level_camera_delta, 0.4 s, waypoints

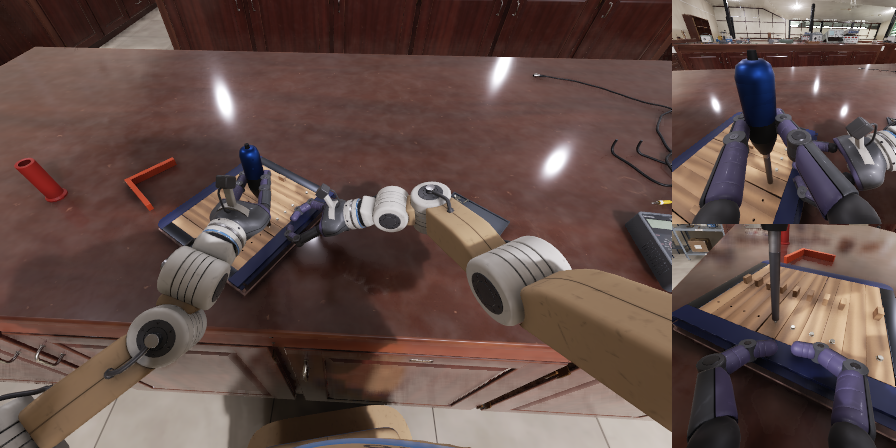R -105 512 427, -90 40 18, 20 0 98, 14, tips 0 -15 130, 0 15 130. L -125 372 420, 24 13 96, 97 -5 -23, 20, tips 0 -8 150, 0 -45 156. Base. Head -8 50. Camera 545, 0 77 64, 100 0 0

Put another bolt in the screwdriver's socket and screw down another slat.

R500500500500500500501t500499500 L501505500500500500485t504449455i496570483 B500500500
